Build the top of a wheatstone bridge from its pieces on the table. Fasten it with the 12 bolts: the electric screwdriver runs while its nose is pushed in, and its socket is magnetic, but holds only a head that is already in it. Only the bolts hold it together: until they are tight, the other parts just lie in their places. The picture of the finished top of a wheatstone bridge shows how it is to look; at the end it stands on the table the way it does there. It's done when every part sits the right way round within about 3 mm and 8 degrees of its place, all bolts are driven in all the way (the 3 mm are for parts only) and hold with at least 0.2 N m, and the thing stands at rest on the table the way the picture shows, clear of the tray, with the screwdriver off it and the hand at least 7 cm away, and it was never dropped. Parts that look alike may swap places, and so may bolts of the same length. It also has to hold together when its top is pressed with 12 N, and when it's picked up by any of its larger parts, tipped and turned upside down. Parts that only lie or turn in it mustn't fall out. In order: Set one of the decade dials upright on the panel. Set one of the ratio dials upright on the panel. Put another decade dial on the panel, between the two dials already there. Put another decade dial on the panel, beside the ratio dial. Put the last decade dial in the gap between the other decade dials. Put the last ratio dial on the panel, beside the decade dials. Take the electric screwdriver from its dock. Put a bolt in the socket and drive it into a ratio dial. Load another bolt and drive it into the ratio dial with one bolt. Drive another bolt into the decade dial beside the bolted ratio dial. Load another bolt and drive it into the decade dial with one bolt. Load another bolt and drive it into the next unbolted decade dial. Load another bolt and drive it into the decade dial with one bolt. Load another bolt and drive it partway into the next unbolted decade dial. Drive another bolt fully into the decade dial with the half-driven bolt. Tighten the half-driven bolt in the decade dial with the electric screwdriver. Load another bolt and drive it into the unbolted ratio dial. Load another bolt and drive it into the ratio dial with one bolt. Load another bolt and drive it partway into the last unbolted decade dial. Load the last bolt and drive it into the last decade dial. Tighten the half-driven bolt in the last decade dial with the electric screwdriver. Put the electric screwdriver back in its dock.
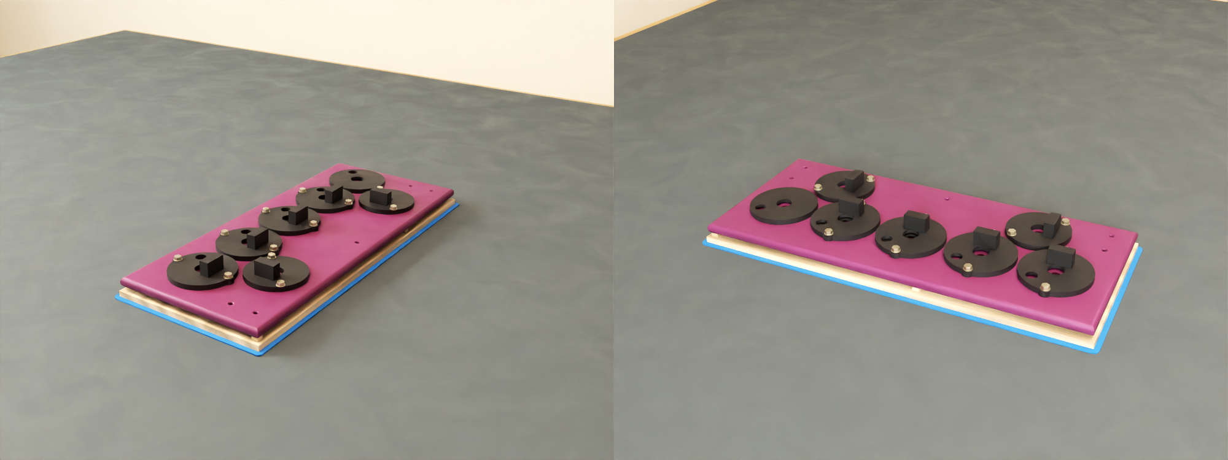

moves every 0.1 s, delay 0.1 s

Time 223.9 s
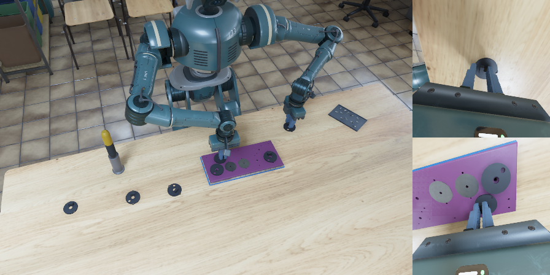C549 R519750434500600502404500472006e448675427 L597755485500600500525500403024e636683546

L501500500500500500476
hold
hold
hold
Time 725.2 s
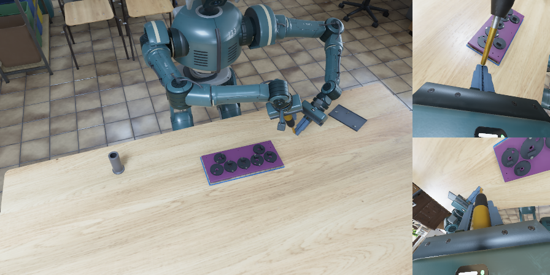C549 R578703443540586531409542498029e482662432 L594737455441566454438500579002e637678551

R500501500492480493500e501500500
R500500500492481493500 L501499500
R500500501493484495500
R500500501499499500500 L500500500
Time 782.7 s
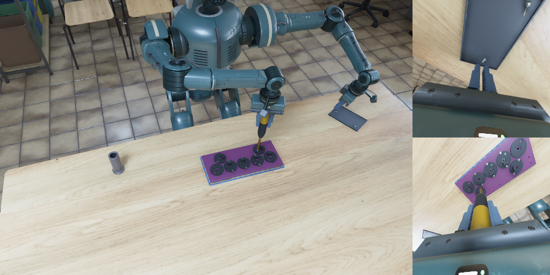C549 R555708440501600501401501512029e480647434 L656750507478596519434500425007e636668558

hold
hold
hold
hold
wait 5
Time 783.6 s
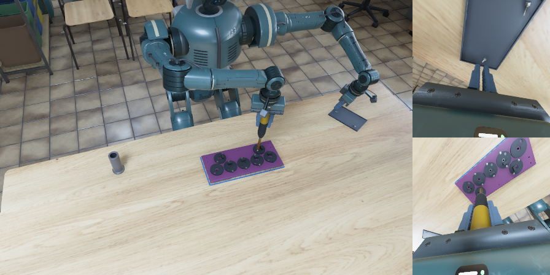C549 R555708440501600501401501512029e480647434 L656750507478596519434500425007e636668558

hold
hold
hold
hold
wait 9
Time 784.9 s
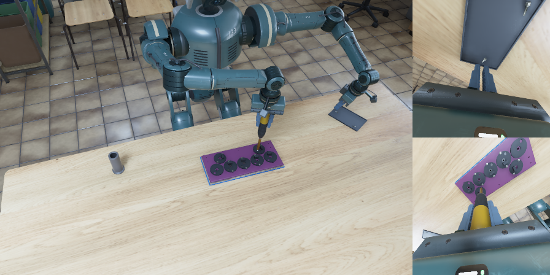C549 R555708440501600501401501512029e480647434 L656750507478596519434500425007e636668558

hold
hold
hold
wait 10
R500501501 L499502500
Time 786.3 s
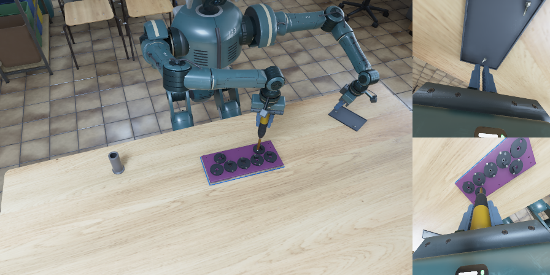C549 R555708440501600501401501512029e480647434 L656750507478596519434500425007e636668558

R500504501 L498505499
R500506501 L498508499
R500507502 L499510500
R499507502 L500509500500501500500
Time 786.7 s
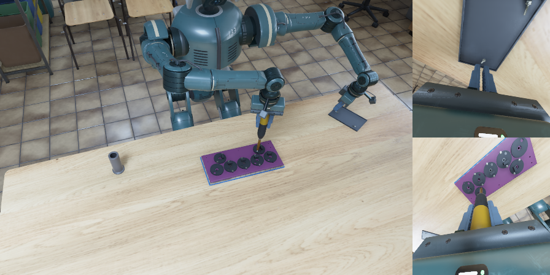C549 R555710441501600501401501511029e480648434 L655752507478596519434500425007e636669558

R499505501 L500506500
R500503500 L500504500
R500502500
R500502500
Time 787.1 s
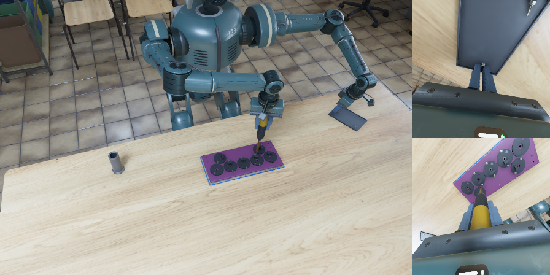C549 R555712441501600501401501512029e480649434 L655755507478596519434500425007e636671557

L500501500501500500493
hold
hold
hold
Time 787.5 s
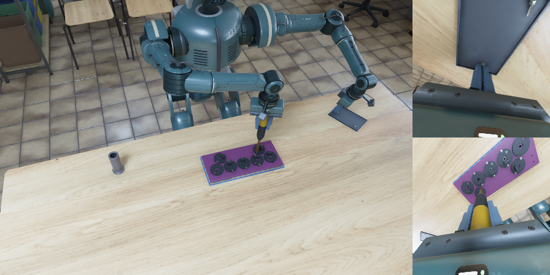C549 R555712441501600501401501512029e480649434 L655755507478596520434500425002e636671557

hold
hold
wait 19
R501501500
R501498500
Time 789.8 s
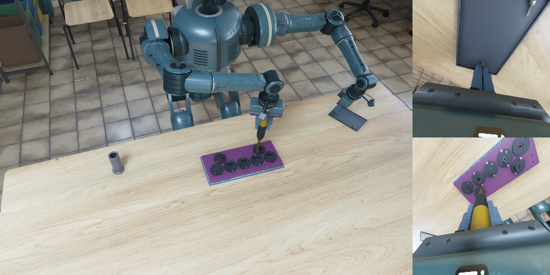C549 R555712441501600501401501512029e480649434 L655755507478596520434500425002e636671557

R501496500
hold
R501499500
R500501500
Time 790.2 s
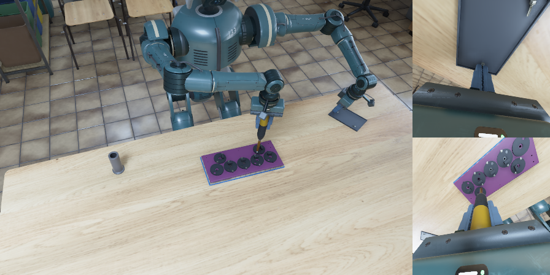C549 R555712441501600501401501511029e481649434 L655755507478595520434500425002e636671557

R500502500
R500502500
R500502500
hold
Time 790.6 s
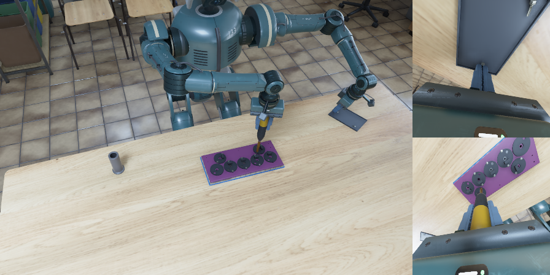C549 R555713441501600501401501512029e481649434 L655755507478595520434500425002e636671557

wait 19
L500500500
R501502501 L500497500500499500500
R500504501 L500493499500498500500
R500504501 L497490497500494499500
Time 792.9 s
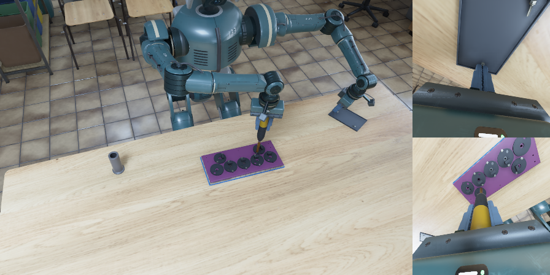C549 R555714441501600501401501512029e481650434 L655754507478595520434501424002e636671557

R499504501 L494489495501488498500
R499507501 L491491492502481498500
R500508500 L489493489503474497500
R500507500 L487496487504470497500
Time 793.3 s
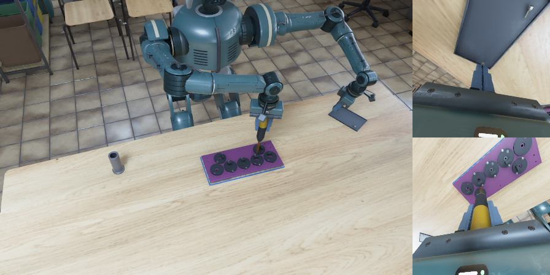C549 R555715441501600500401501512029e481650434 L652750504477596517453504412002e636669558

R500507501 L487498487505468497500
L485500486505467498500
L485500486505466498500
R500508500 L485499486505466499500
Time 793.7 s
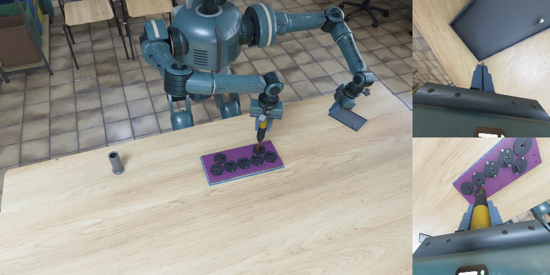C549 R555715441501600500401501512029e481650434 L645749499474596512501512401002e636669558

R501508500 L486498486505467499500
L486499487506467499500
L485499488506467500500
L485499488506467501500
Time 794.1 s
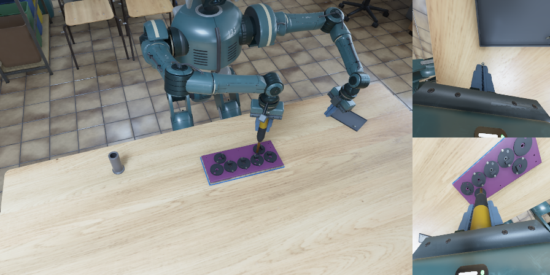C549 R555715441501600500401501512029e481650434 L639748493472596506549520415002e636669557

R500509500 L486499488506467501500
L485499488506467501500
L485499488506467502500
L486499488507466503500
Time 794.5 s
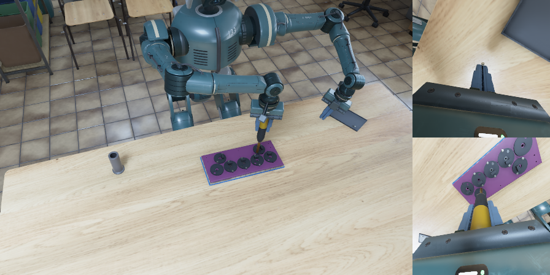C549 R555715441501600501401501512029e481651434 L632748488469595499583527451002e636670557

L486499487507467503500
L485499487507467504500
L485499487507467504500
L486499487508467505500
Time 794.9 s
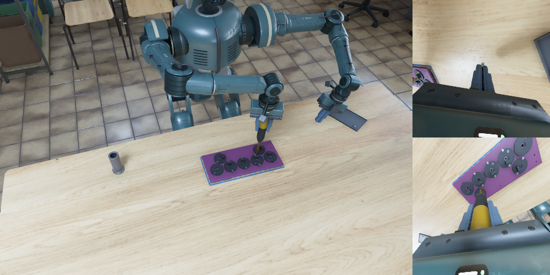C549 R555715441501600501401501512029e481651434 L625747482466594493594534501002e636671557

L486498486508468505500
L485498487508468506500
L485499488508468506500
L485499488508468506500
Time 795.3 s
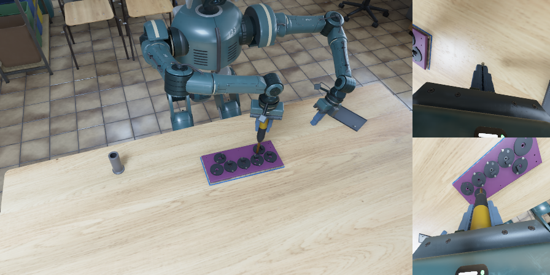C549 R555715441501600501401501512029e481651434 L619746477464592487579537549002e636673555

L486498487508468507500e501501496
L486498486508468508500
L486499486509468508500
L486500486509468508500
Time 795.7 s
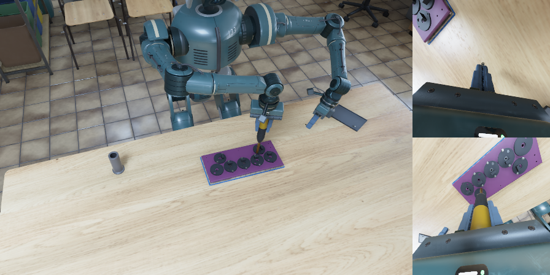C549 R555716441501600501401501512029e481651434 L612745471462591481542535584002e637674554

L486499485509468509500
L486498485509469510500
L486498486509469510500
L485498487509469510500
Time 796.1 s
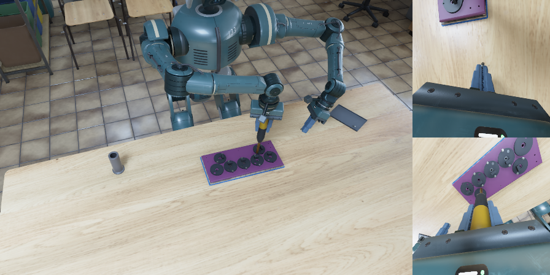C549 R555716441501600501401501512029e481651434 L606745464461588475494524597002e637677551

L485498487509470510500
L487499488509473510500e501503493
L489499490508476510500
L493499493505482507500
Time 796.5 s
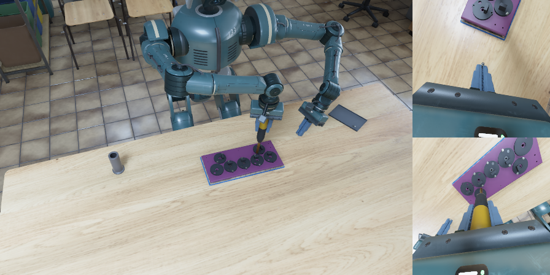C549 R555716441501600501401501512029e481651434 L600744459460586470451507587002e637679548

L496500496504489504500
L498501498502495502500
hold
hold
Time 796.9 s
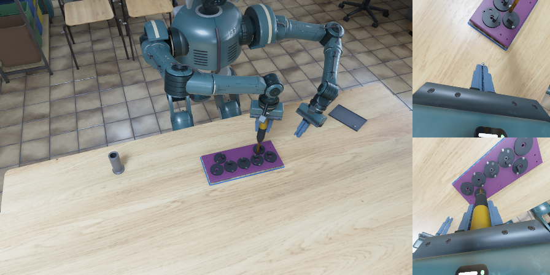C549 R555716441501600501401501512029e481651434 L598744458459585468438500579002e637680547

hold
hold
hold
hold
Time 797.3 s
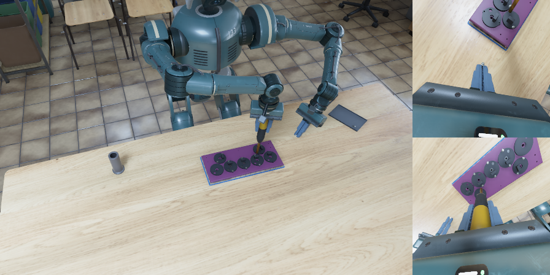C549 R555716441501600501401501512029e481651434 L598744458459585468439500579002e637680547

hold
hold
hold
hold
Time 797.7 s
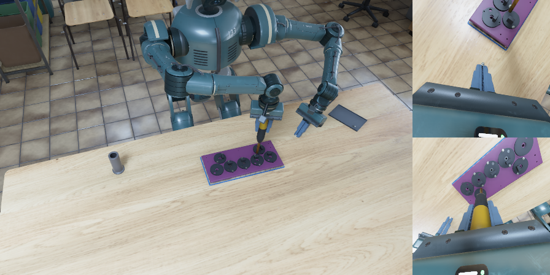C549 R555716441501600501401501511029e481651434 L598744458459585468439500579002e637680547

hold
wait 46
R500504501
R500501501
R500497501
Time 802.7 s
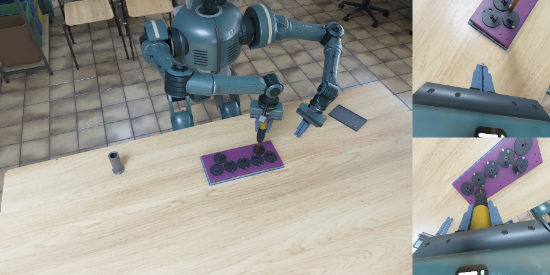C549 R555716441501600500401501512029e481651434 L598744458459585468439500579002e637680547

R500493501
R501486502502500499500
R504477502502500497500
R510476500503500495500
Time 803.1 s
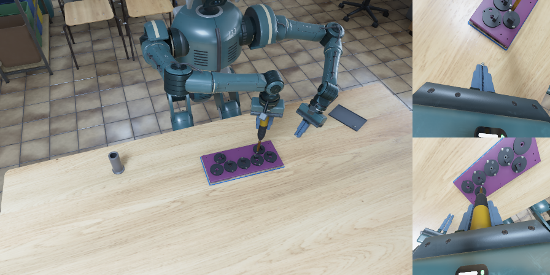C549 R555711442502600502401502511029e481650434 L598744458459585468439500579002e637680547

R516478501506500493500 L500500500
R522482501509500490500
R527485501510500487500
R529488501510500486500
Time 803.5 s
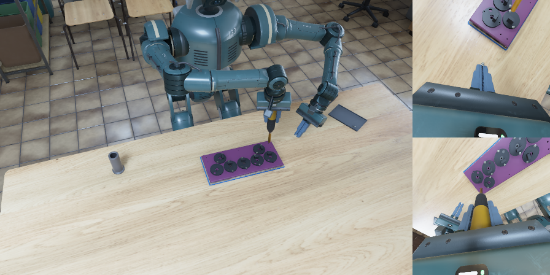C549 R563703442515598512402513512029e481649434 L598744458459585468439500579002e637680547

R529492503510500486500
R526498504510500487500
R521504503509500488500
R514507502506501491500
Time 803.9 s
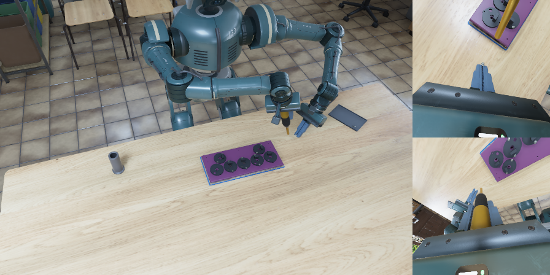C549 R575701443534590527406531516029e482656433 L598744458459585468439500579002e637680547

R507507502504501495500
R503504502502500498500
hold
hold
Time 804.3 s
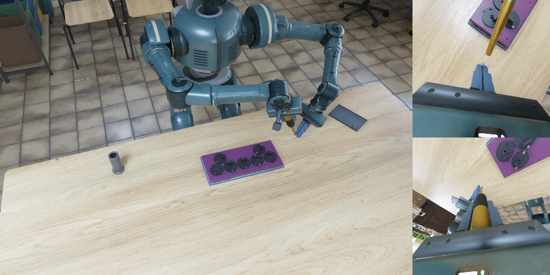C549 R578703444540586531408536518029e482661432 L598744458459585468439500579002e637680547

R499500500
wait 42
L499498500
L497494499
L495490497
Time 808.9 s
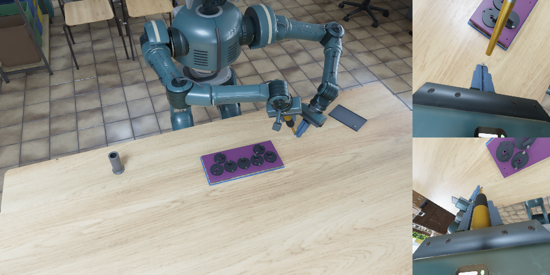C549 R578704444540586531408536518029e482662432 L598744458459585468439500579002e637680547

L494488495
L494489496
L495491498
L497493499
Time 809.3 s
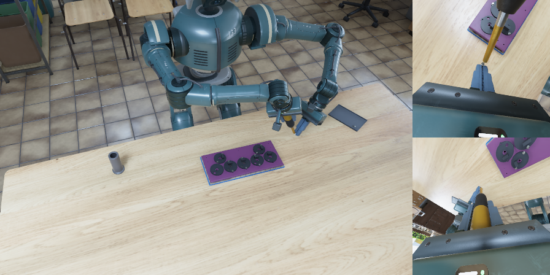C549 R578704444540586531408536518029e482662432 L596739456459586468439500579002e637680546

L498495499
R500499500502505501500
R500500500506514504500 L499497499
R500501501509521507500
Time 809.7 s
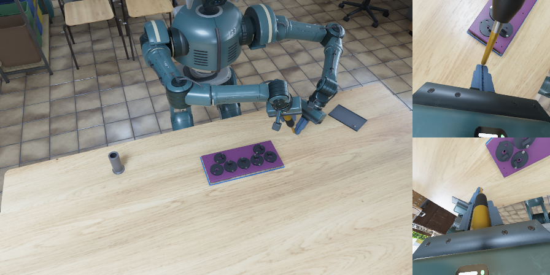C549 R578703444540586531409535521029e482661432 L595737456460586468439500579002e637680545

R500501501510523508500
R500501501510522508500 L499499499
R500500500510522508500e501492501
R501499500508517506500
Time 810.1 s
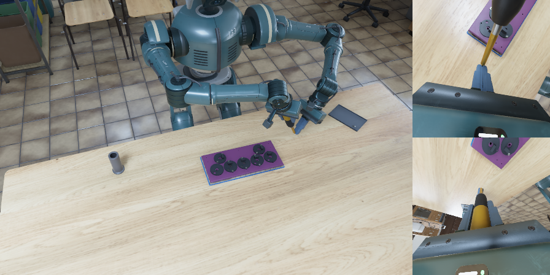C549 R578703444541586530418520554029e481660432 L595737456459586468439500579000e637680545

R501500501504508503500 L500498500
hold
hold
hold
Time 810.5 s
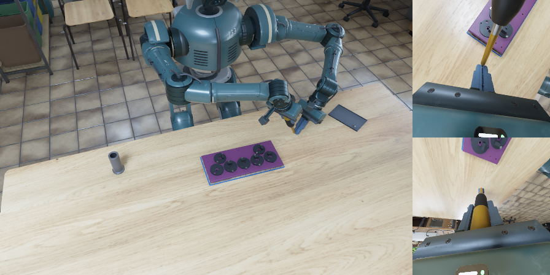C549 R578703444540586530427511567029e482658433 L595737456460586468439500579002e637680545

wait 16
L499499500500500501515
L499499500500500501513
L500500500
hold
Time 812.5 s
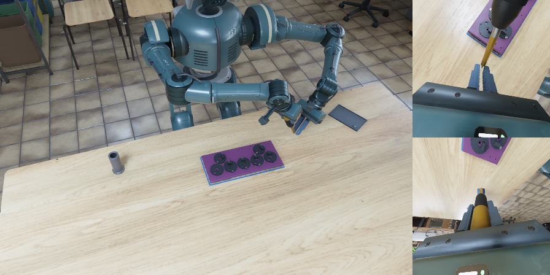C549 R578704444540586530427511567029e482658433 L595736456459585468439500579013e637680545

hold
L502498502
L506493505
R499495500498498500500 L506492505
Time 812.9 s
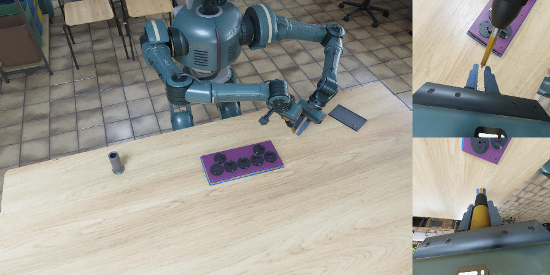C549 R578704444540586530427511567029e482658433 L595736456459585468439500579015e637680546

R497492500495495502500 L504495504499501499495
R492490499490489505500 L506496504497506497500
R487491498485483508500 L510496505495512495500
R483495497483479510500 L515497506492520491500
